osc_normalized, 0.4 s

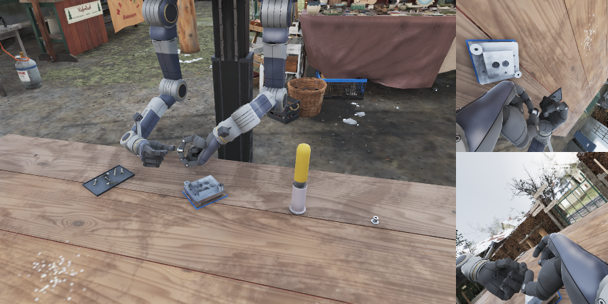R 447 -57 130, 0 100 0, 94 0 34, 16, tips 18 25 106, 17 69 108, 7 44 74, -10 40 66, -21 39 59. L 440 -35 131, 0 -100 -2, -34 -2 94, 1, tips 18 -34 107, 19 -56 108, 6 -44 64, -10 -42 57, -21 -41 52. Base. Camera 1216 359 662, -81 -24 -54, -26 96 -4

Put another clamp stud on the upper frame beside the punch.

[-0.002, 0.026, 0.007, 0.000, 0.000, 0.000, 0.66, 0.000, 0.000, 0.000, 0.000, 0.000, 0.000, 0.000, 0.000, 0.000, 0.000, 0.000, 0.000, 0.000, 0.000, 0.000, 0.020, -0.079, -0.002, -0.023, 0.006, -0.001, 1.00, 0.000, 0.000, 0.000, 0.000, 0.000, 0.000, 0.000, 0.000, 0.000, 0.000, 0.000, 0.000, 0.000, 0.000, 0.000, 0.000, 0.000, 0.000]
